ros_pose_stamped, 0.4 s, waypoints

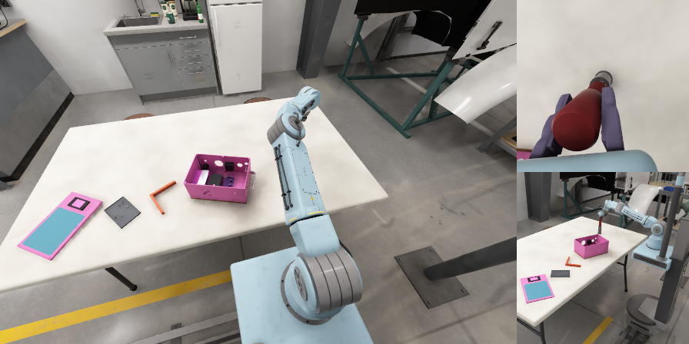R 794 -257 944, 44 -7 -90, -15 -99 0, 34. Base. Camera 14 165 1566, 61 -16 -78, -25 -97 0
pose: {position: {x: 0.7941, y: -0.2575, z: 0.9442}, orientation: {x: 0.971, y: -0.075, z: 0.226, w: 0.019}}
gripper: {position: 0.0340}
base: {forward: 0.0000, left: 0.0000, turn_left: 0.000}

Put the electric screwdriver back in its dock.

pose: {position: {x: 0.7930, y: -0.2576, z: 0.9383}, orientation: {x: 0.971, y: -0.075, z: 0.227, w: 0.018}}
gripper: {position: 0.0003}
